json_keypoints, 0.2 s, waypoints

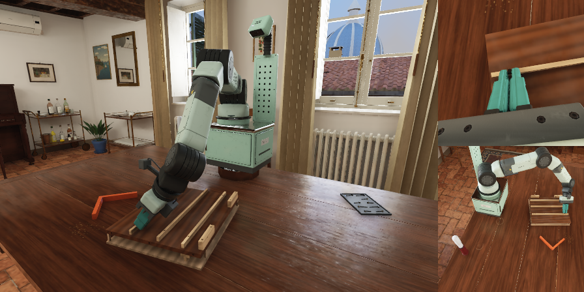R 591 52 64, 14 -59 -79, -97 -24 0, 6. Camera 928 534 406, -80 -55 -24, -57 82 -1
{"arm": {"points": [573.2, 123.0, 159.0, 603.4, 55.3, 63.7, 577.9, 49.0, 63.8]}}

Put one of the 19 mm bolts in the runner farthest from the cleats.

{"arm": {"points": [573.3, 123.0, 157.7, 603.4, 55.3, 62.4, 578.2, 49.1, 62.4]}}
